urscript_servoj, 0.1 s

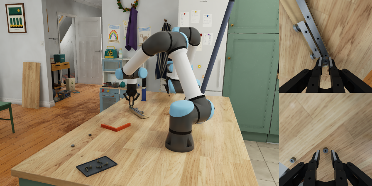R joints -71 -4 142 138 90 -30, 297 -689 53, 0 0 -100, 64 77 0, 30. L joints 37 31 92 123 90 -32, 492 -80 73, 1 0 -100, 94 34 1, 15. Camera -59 1540 522, 28 -94 -21, -96 -29 1
servoj([-1.2305, -0.0630, 2.4801, 2.4154, 1.5671, -0.5308]) # right
rq_move(164) # right
servoj([0.6529, 0.5387, 1.6115, 2.1541, 1.5690, -0.5672]) # left
rq_move(210) # left

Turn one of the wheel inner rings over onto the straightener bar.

servoj([0.6521, 0.5401, 1.6148, 2.1589, 1.5688, -0.5678]) # left
rq_move(255) # left
